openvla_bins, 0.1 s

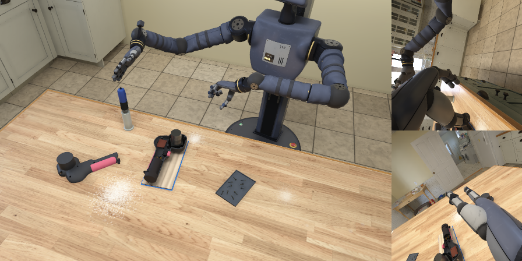R -235 -249 1281, 54 79 -28, -80 38 -46, 49, tips 69 88 87, 34 146 93, 6 157 98, -23 148 93, -49 124 82. L 96 -135 1387, -54 72 45, 55 70 -46, 64, tips 15 -7 124, 24 -86 125, 6 -86 126, -10 -40 66, -21 -39 60. Base. Camera 1016, 0 -71 -70

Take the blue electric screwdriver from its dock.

111 133 125 117 138 125 128 128 128 128 128 128 128 128 128 128 128 128 128 128 128 128 128 128 128 128 128 128 170 128 128 128 128 128 128 128 128 128 128 128 128 128 128 128 128 128 128
